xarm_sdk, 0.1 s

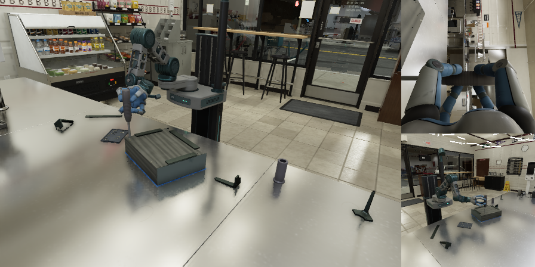R 702 268 1004, 81 58 -1, 42 -58 69, 42, tips 0 -31 155, 31 0 155, 0 30 155, -31 0 155. Base. Camera 1299 1162 1358, -70 -58 -41, -65 76 5
arm.set_servo_cartesian([702.4, 268.0, 1004.3, 90.9, -46.1, 124.9])
arm.set_gripper_position(224)
arm.move_thumb(0.0, -31.1, 155.1)
arm.move_index(31.1, 0.0, 155.1)
arm.move_middle(0.0, 30.2, 154.9)
arm.move_ring(-30.5, 0.0, 155.2)
base.move(0.0, 0.0, 0.0)

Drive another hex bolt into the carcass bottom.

arm.set_servo_cartesian([702.3, 268.1, 1004.6, 90.8, -46.2, 124.9])
arm.set_gripper_position(145)
arm.move_thumb(0.0, -13.2, 147.4)
arm.move_index(-1.2, 1.0, 137.9)
arm.move_middle(4.0, -2.8, 135.9)
arm.move_ring(1.1, 1.0, 137.5)
